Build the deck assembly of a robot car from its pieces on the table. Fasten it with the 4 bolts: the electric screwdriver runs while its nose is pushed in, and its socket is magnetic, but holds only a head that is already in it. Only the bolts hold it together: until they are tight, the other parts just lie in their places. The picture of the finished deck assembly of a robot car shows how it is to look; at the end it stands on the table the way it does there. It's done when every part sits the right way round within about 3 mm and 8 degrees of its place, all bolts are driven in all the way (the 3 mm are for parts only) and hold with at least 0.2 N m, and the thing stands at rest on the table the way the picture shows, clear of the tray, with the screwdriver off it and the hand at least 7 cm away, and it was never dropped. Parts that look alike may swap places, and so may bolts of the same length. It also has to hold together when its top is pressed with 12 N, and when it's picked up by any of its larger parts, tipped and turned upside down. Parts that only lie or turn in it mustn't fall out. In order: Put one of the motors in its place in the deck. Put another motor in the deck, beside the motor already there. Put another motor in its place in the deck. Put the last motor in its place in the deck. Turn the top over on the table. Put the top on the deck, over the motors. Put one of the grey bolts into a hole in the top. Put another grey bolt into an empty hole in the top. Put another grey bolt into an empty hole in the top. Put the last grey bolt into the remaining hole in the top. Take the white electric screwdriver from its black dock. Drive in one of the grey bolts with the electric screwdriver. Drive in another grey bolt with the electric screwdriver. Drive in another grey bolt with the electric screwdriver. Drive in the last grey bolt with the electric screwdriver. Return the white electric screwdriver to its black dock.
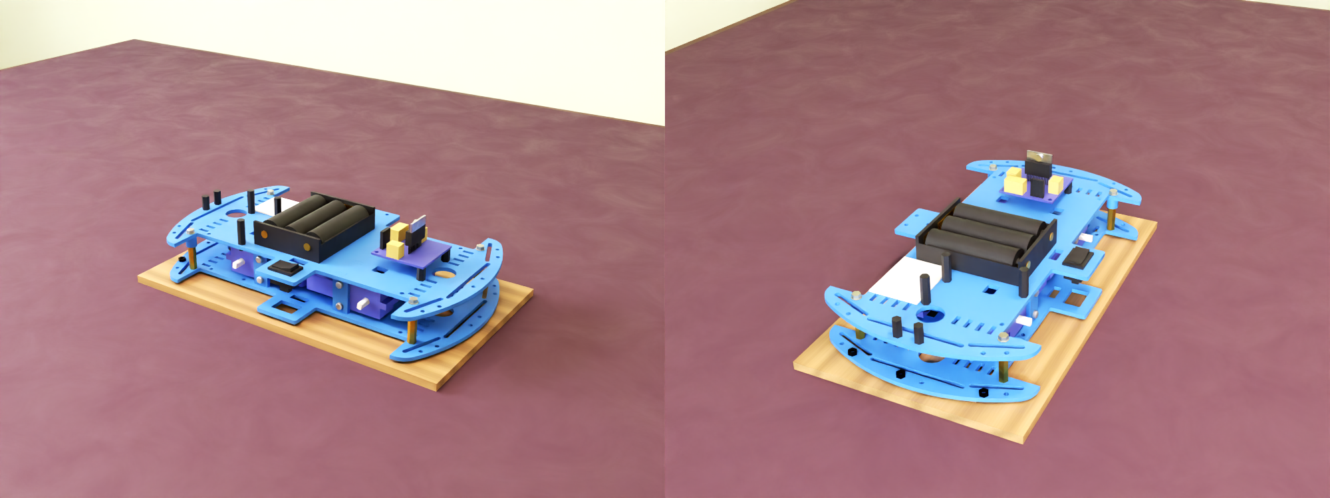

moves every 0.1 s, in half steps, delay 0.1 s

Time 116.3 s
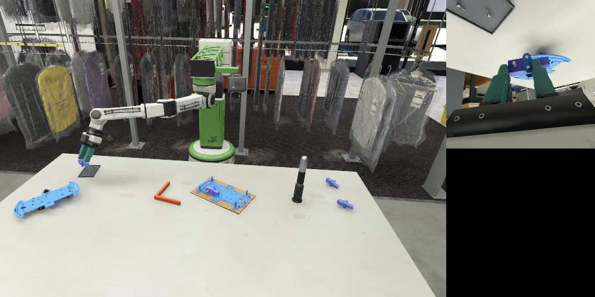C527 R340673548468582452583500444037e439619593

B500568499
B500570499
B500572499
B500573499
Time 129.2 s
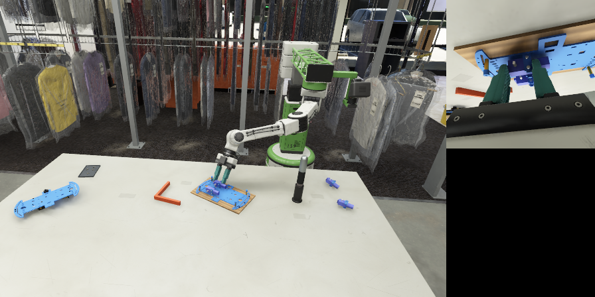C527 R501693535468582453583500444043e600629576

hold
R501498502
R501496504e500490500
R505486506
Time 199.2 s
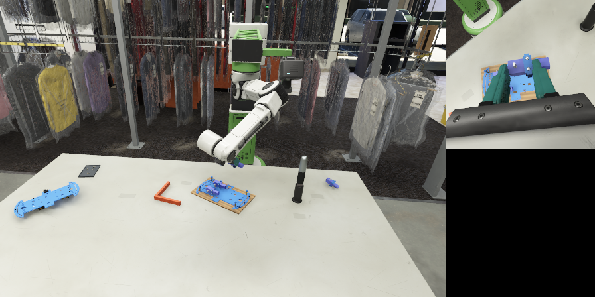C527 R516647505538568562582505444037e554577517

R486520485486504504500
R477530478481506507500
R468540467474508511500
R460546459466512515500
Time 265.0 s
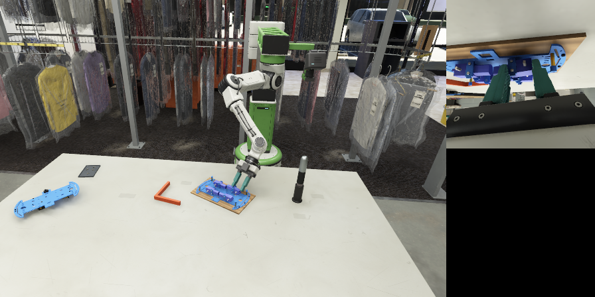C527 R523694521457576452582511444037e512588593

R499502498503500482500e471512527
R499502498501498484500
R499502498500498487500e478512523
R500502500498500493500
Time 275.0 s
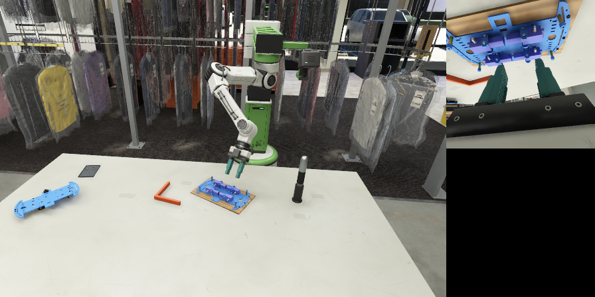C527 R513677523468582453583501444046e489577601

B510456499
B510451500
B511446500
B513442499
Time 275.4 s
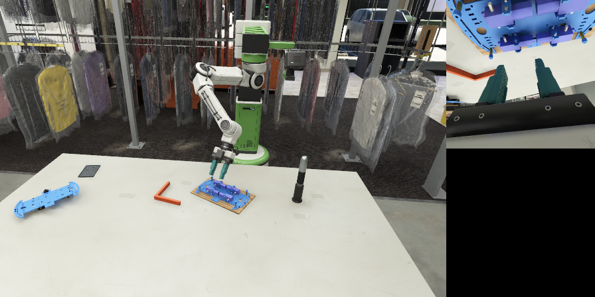C527 R492677521468583453583501444046e467577598

B514439499
B514437500
B514434500
B515432499
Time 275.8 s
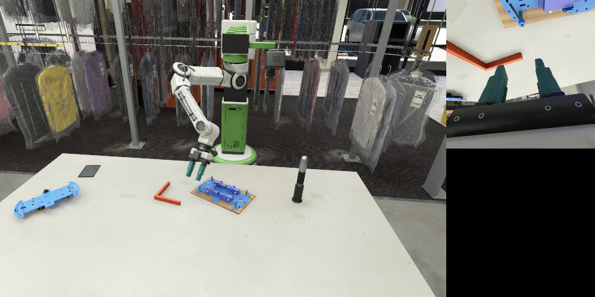C527 R464677517468583453583501444046e439577594

B515431499
B515430499
B516429499
B516429499
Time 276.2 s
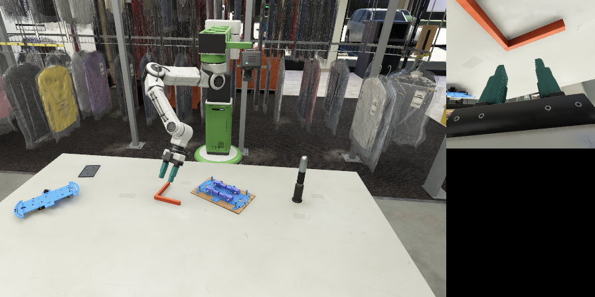C527 R432677513468583454583501444046e407577590

B515431500
B515432500
B515433499
B514435499
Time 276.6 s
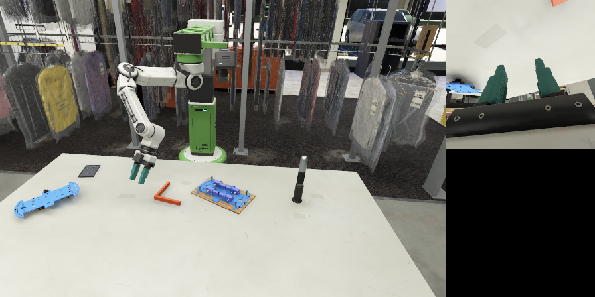C527 R400677509468583454583501444046e376577587

B513439500
B513442500
B512445499
B511449499
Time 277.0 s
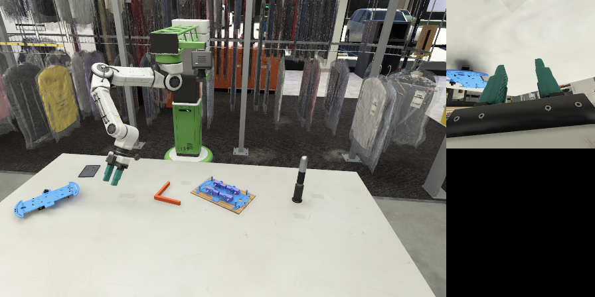C527 R370678505468583454583501444046e349577583

B510454500
B509459500
B508464499
B507470499
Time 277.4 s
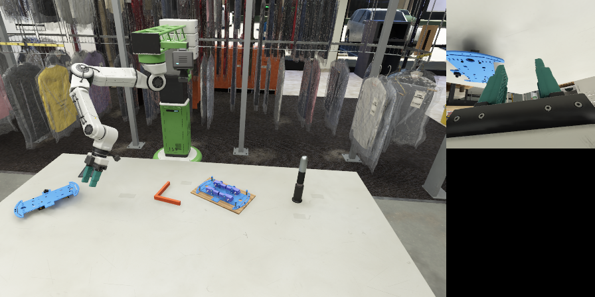C527 R353677503468583454583501444046e330577581

B506475500
B504481500
B503487500
R502498501 B502493500
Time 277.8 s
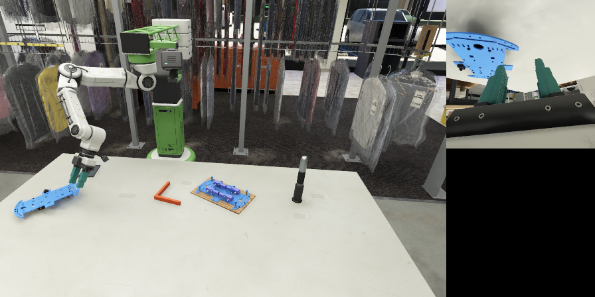C527 R342678502468583454583501443046e321577580

hold
hold
hold
hold
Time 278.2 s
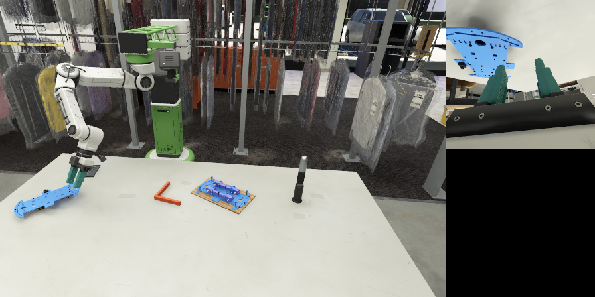C527 R341677502468583454583501444046e321577580

hold
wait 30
R504498499499500498500
R511494497499498491500
R523490494498496485500
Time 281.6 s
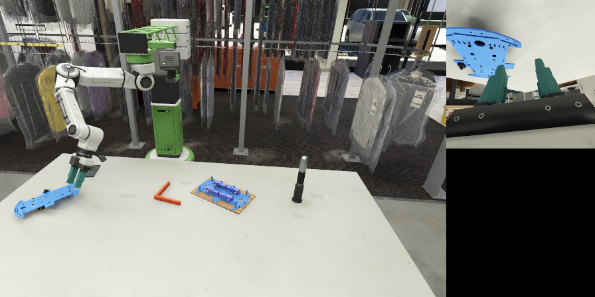C527 R343677501472583453583497444046e320576580

R536482492495494475500
R553474489492492464500
R567462487489488453500
R576450484488486444500
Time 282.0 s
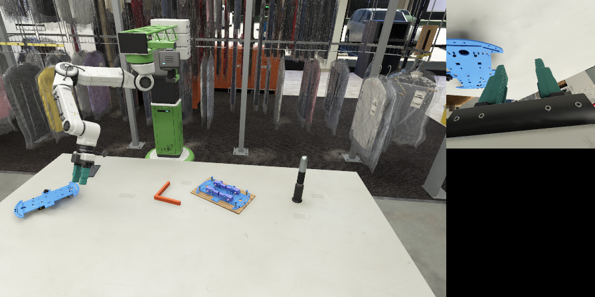C527 R353672499494585448583475450046e316577587

R583440481484486437500
R586428478479488431492e454594568
R582418479478488428500
R571408480476490428500
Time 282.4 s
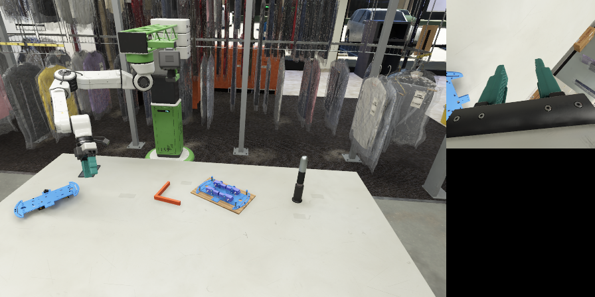C527 R371657495538570440564433462046e308594599

R558400482474494427500
R542390486474498427500
R526386489474502429500
R511384491474506429496
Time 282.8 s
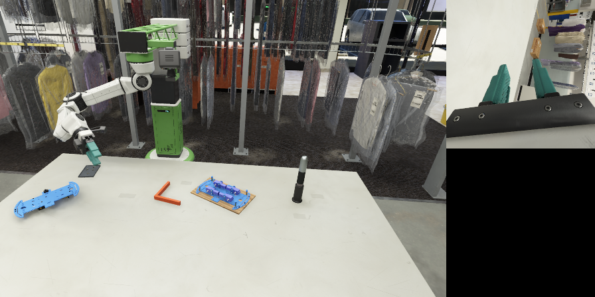C527 R380631492567525430515403480035e311626609

R499384496475508430500e559630514
R484388497479510431500
R468394496483516432500
R453402496489520434500
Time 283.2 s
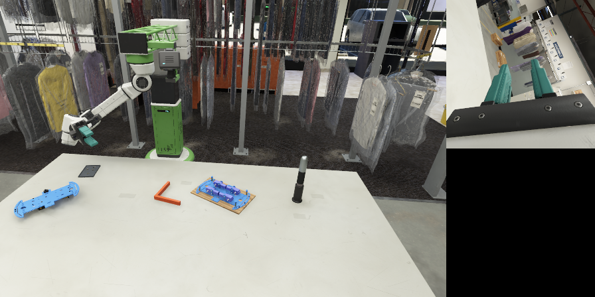C527 R376611491564487424472404492034e322649611

R442410499493522435500
R431420500493522433496
R422432501495522434500
R414446501500522433500
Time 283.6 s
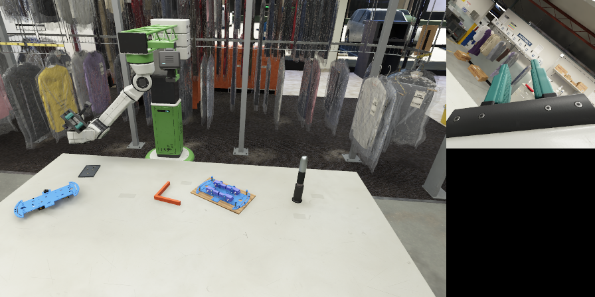C527 R362594491538460417431428503034e332660611

R408458501504522432506
R401474501506520433500
R398488504506520433500
R398502506506520433496e529522494
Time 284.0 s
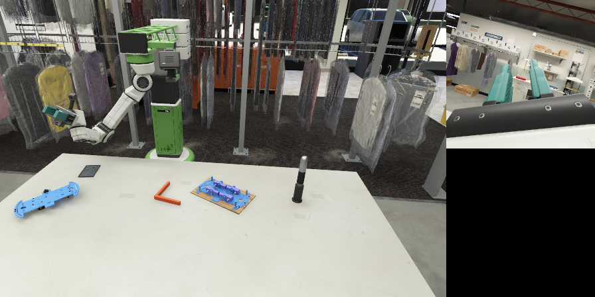C527 R338588491499453411405474515027e337663611

R395518508508522433500
R395534508510522434500
R401544509509520436500
R409558510511518436500
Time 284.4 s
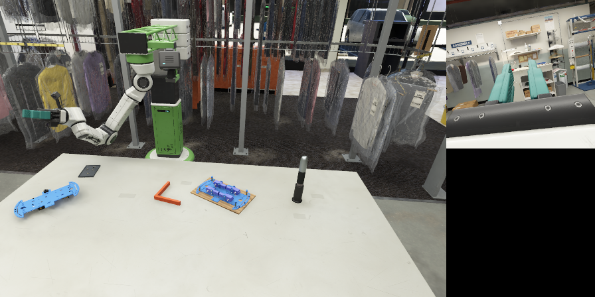C527 R319594493471465411404513527026e341666610

R417570512515514436500
R424578515519510437496
R435586516524506436500
R445596515528500435500
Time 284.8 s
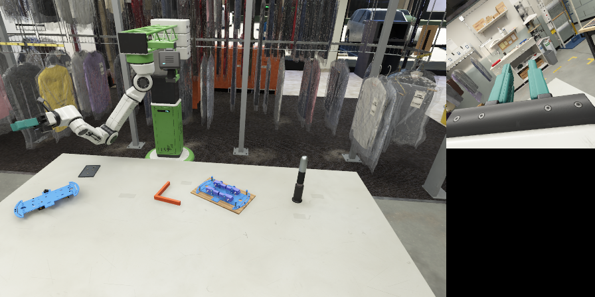C527 R302610495454496411422550538026e339666612

R459602519532494437506
R472606525531490438500
R484608531531482438500
R496610534527474437500e479490535
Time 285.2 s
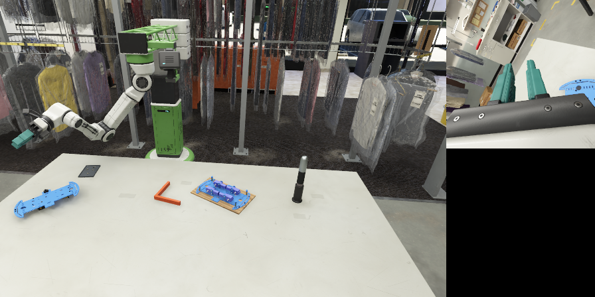C527 R296633500469535412447571547022e334663618

R507606538524468441500
R519604541520464441500
R525594547513460443500
R533586550506458447500
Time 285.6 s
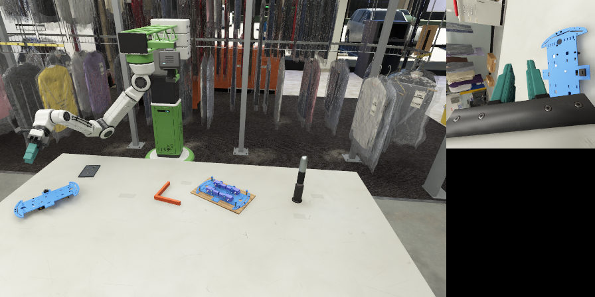C527 R299655509510552415468582547022e331662626

R534578546499460454500
R532570539497464461500
R527560529495472469500
R521552521494480477500
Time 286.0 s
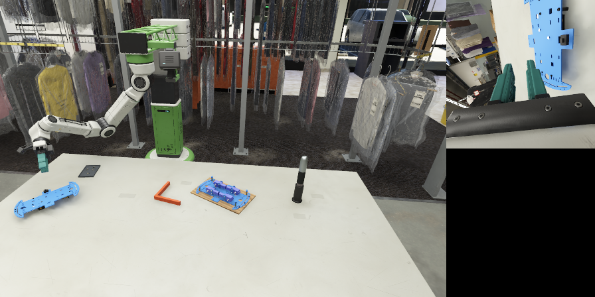C527 R305670517545542422482590539022e332663629

R517544512496486486500
R511532505498492493500
R506522500
R501514498
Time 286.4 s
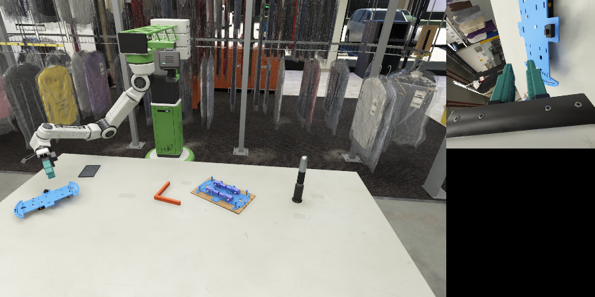C527 R308678519554537424486592535022e333664628

hold
hold
R500500500
hold
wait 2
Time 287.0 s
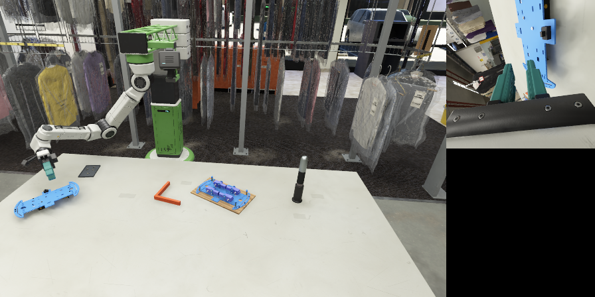C527 R308679519553538424486592536022e333665628

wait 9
R500500500
R502506499
R503514497
R504522495
R504530493
R507538492e502502494
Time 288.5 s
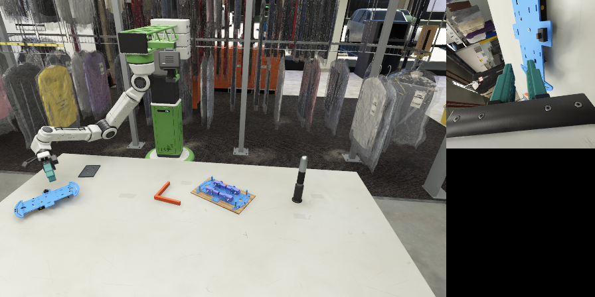C527 R309682518553538424486592536022e335665627

R508540488
R507536485500500500500
R512532483
R512524483
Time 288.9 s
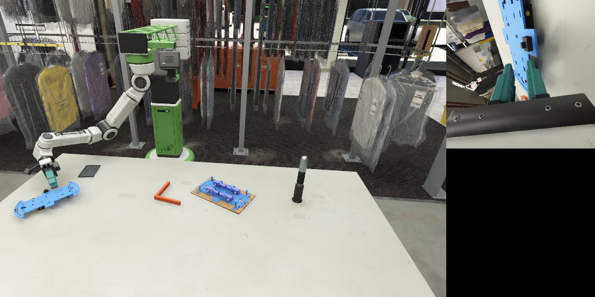C527 R311691515554537424486592536022e335666624

R512516483
R511512485
R510508486
R509506490
